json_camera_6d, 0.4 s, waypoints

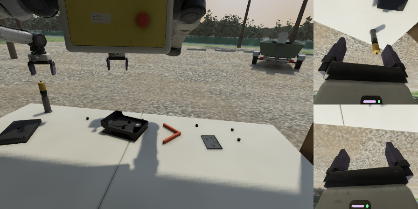R -238 -224 1023, -4 92 39, -99 2 -14, 94. L -646 -183 956, -3 92 40, -99 3 -15, 94. Base. Camera 1287, 3 -92 -40
{"right": {"position": [-0.238, -0.224, 1.023], "rotation": [0.138, 0.393, -0.909, -0.990, 0.021, -0.141], "gripper": 0.094}, "left": {"position": [-0.646, -0.183, 0.956], "rotation": [0.155, 0.401, -0.903, -0.987, 0.033, -0.154], "gripper": 0.094}, "base": [0.000, 0.000, 0.000]}

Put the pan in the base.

{"right": {"position": [-0.238, -0.224, 1.023], "rotation": [0.140, 0.393, -0.909, -0.990, 0.023, -0.142], "gripper": 0.094}, "left": {"position": [-0.675, -0.102, 0.929], "rotation": [0.185, 0.400, -0.898, -0.982, 0.046, -0.181], "gripper": 0.048}, "base": [0.000, 0.000, 0.000]}
